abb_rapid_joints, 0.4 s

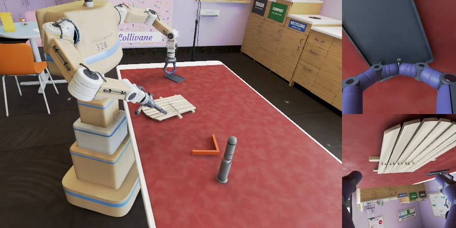R joints 71 40 -107 106 -15 -8 -9, 392 -57 107, 24 72 -65, -87 45 18, 110, tips 0 -64 146, 0 63 147. L joints 67 72 -99 74 -58 1 132, 299 576 16, 0 1 -100, -78 -63 0, 0, tips 0 8 130, 0 -6 131. Torso joints 526. Base. Camera 693 -1058 758, -18 81 -56, 97 25 6
T_ROB_R: MoveAbsJ [71.2,40.1,-106.8,105.8,-15.2,-7.9,-8.6], vmax, fine, tool0;
T_ROB_R: g_MoveTo 109.9;
T_ROB_R: Set_thumb [0.0,-63.6,146.1];
T_ROB_R: Set_index [0.0,62.9,146.6];
T_ROB_L: MoveAbsJ [67.2,72.0,-98.7,73.9,-57.8,1.1,131.8], vmax, fine, tool0;
T_ROB_L: g_MoveTo 0.0;
T_ROB_L: Set_thumb [0.0,7.5,130.3];
T_ROB_L: Set_index [0.0,-6.3,130.9];
Set_torso [525.8];
Set_base [0.0,0.0,0.0];

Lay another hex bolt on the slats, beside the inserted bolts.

T_ROB_R: Set_thumb [0.0,-64.0,145.9];
T_ROB_R: Set_index [0.0,62.6,146.5];
T_ROB_L: MoveAbsJ [65.3,70.8,-98.5,73.8,-56.0,1.0,132.8], vmax, fine, tool0;
T_ROB_L: Set_thumb [0.0,2.6,127.3];
T_ROB_L: Set_index [0.0,0.7,126.9];
Set_base [-0.1,0.2,0.0];
